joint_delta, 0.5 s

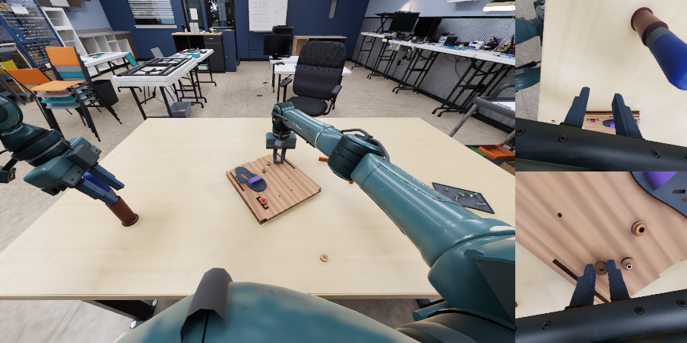R joints 77 12 -67 28 -113 88 -155, 647 -221 48, 0 0 -100, 20 98 0, 19. L joints 92 65 -82 105 108 -86 131, 440 254 193, 1 -34 -94, 100 0 0, 34. Torso joints 318. Base. Head -12 42. Camera 111 -18 493, 73 -16 -67, -21 -98 0

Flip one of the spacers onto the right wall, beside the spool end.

R491490497479499483490481 L500500500499500500500500 B500500500
